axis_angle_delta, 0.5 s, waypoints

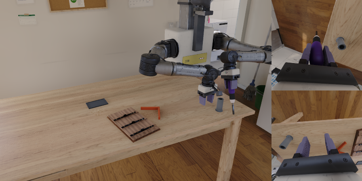R 438 -171 173, 0 0 -100, 8 -100 0, 46. L 437 3 225, 32 -4 -95, -95 4 -32, 34. Base. Camera 1272 -924 763, -84 33 -43, 38 92 -4

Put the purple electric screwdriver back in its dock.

right position: 0.0 0.0 0.0
left position: -10.0 3.3 6.1; rotation: 0.05 0.99 0.15 18.6; gripper: 0.1
base: 0.0 0.0 0.0
